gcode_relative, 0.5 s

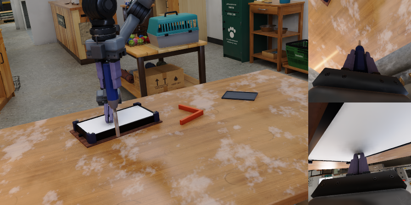R 424 -32 52, 12 71 -70, -99 17 0, 6. L 400 340 306, 0 1 -100, -83 56 0, 30. Base. Camera 405 1283 583, -12 -93 -35, -98 16 -10

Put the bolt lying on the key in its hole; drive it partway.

T1 G91 G1 X-1.0 Y0.7 Z16.2 A0.0 B0.0 C0.0 S7.0
T2 G91 G1 X0.0 Y0.0 Z0.0 A0.0 B0.0 C0.0 S0.0
